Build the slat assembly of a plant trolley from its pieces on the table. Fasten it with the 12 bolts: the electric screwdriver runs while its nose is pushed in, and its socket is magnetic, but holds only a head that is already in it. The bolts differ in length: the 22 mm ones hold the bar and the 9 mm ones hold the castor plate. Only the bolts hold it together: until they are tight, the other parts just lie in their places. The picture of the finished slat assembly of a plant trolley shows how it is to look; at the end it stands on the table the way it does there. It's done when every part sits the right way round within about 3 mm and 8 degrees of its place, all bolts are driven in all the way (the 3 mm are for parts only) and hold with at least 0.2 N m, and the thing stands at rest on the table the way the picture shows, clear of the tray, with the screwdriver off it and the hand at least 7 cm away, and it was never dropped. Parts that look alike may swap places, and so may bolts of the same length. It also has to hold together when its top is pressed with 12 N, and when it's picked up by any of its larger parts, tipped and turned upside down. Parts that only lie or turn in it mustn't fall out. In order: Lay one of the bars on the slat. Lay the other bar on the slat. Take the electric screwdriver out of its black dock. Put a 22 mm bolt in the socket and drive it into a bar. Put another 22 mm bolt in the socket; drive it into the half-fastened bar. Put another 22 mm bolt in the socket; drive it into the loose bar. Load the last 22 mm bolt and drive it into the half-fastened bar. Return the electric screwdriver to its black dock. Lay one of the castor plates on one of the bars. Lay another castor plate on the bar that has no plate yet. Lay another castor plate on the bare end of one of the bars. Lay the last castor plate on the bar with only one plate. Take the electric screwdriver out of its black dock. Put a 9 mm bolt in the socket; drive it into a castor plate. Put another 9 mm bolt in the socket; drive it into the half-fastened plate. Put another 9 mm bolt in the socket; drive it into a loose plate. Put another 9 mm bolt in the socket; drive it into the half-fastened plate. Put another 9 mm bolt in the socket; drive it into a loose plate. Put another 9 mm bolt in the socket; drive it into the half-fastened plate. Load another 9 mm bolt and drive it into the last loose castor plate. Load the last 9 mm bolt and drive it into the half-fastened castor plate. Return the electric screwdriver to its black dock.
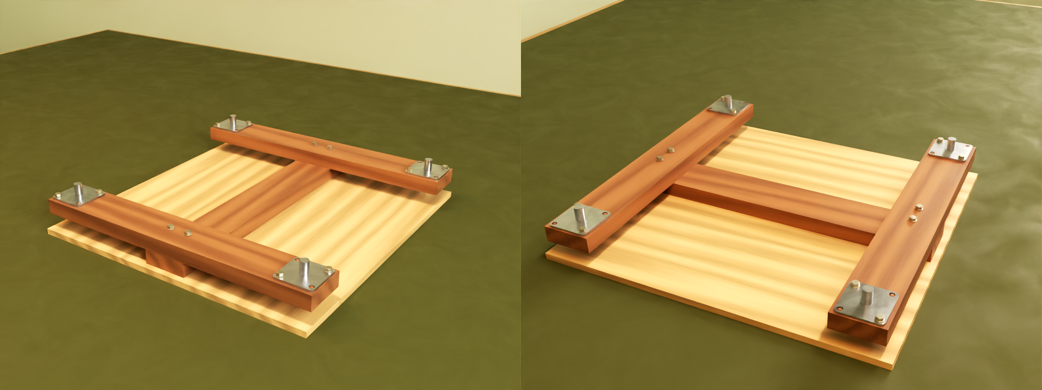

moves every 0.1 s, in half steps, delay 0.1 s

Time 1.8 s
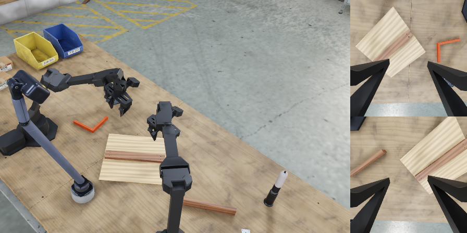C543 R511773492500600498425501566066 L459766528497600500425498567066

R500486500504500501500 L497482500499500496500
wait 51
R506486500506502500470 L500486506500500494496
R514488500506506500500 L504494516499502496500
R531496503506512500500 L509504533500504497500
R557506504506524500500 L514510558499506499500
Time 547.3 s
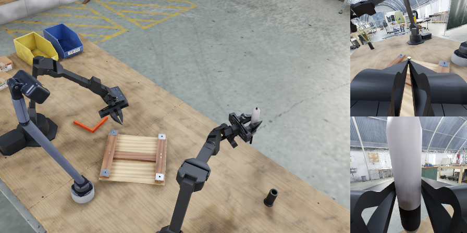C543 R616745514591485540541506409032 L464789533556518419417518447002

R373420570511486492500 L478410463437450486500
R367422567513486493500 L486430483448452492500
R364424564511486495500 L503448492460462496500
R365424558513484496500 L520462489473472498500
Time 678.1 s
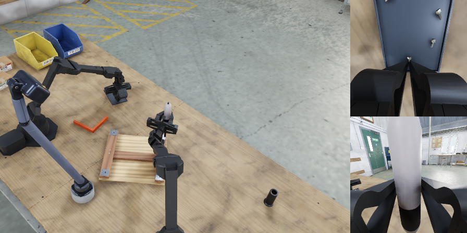C543 R520783554530500595595506470032 L447834623502600499588499547002

R499472499
hold
R499470499
hold
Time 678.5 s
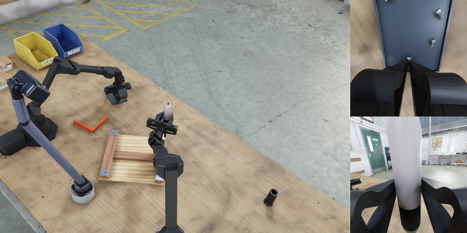C543 R520784554530500595595506470032 L447834623502600499588499547002

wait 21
R499468499
hold
hold
R497470500
hold
R497472500
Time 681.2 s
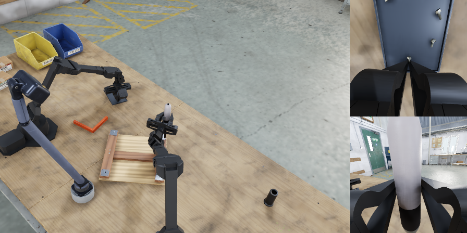C543 R520785554530500595595506470032 L447834623501600499588499547002

R496472501
R496474501
R496474501
hold
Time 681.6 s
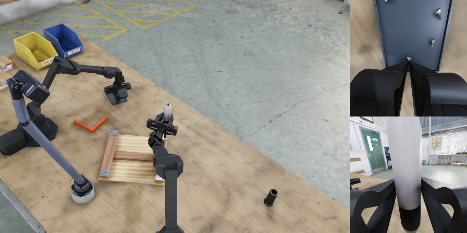C543 R520785554530500595595506470032 L447834623501600499588499547002

R496472501
R497472500
R497474500
hold
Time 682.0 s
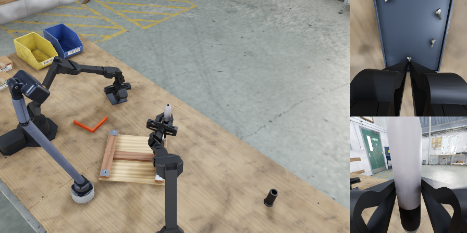C543 R520786554530500595595506470032 L447834623501600499588499547002

R499474499
hold
hold
R497474500
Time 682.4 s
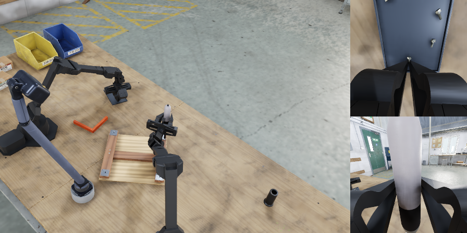C543 R520786554530499595595506470032 L447834623501600499588499547002

hold
hold
hold
R497474500506500500500
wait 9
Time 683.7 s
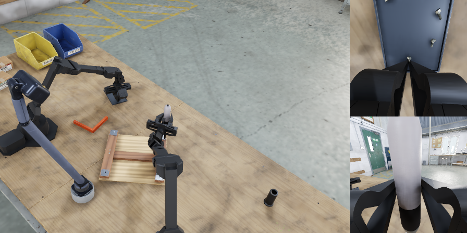C543 R520786554530499595595506470032 L447834623501600499588499547002

hold
R497472500 L507494499501502499500
R496470501 L511474506503500494500
R496472501 L513454510506500492500
R496480501 L512440513
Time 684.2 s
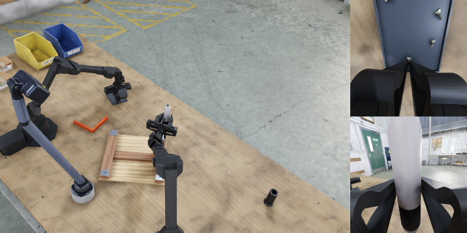C543 R520786554530499595595506470032 L447834623501600499588499547002

R494490500503498500500 L517422512506496492500
R494502500500498500500 L527402505506486489500
R494512500497498500500 L535394494506472489500
R496518499496498501500 L544392477506456486500
